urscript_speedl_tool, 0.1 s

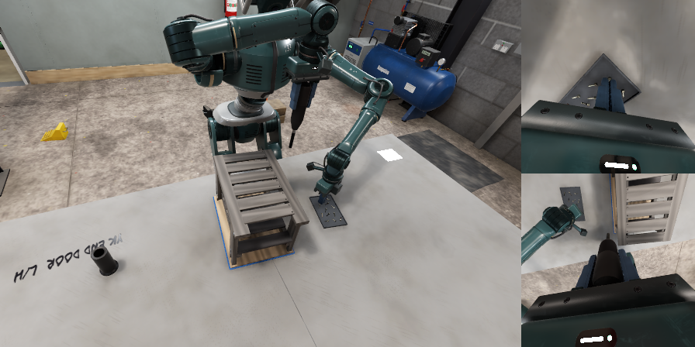R 145 323 637, 0 100 0, -91 0 -42, 37. L 316 720 632, 1 100 0, 71 -1 70, 2. Base. Camera 735, 7 69 72, 99 -10 0

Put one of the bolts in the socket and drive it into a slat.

speedl(in_tool([0.002, -0.096, -0.012, 0.00, 0.00, 0.00]), a=5) # right
rq_move(254) # right
speedl(in_tool([0.008, 0.011, -0.092, 0.00, 0.00, 0.00]), a=5) # left
rq_move(255) # left
set_base([0.000, 0.000, 0.00])
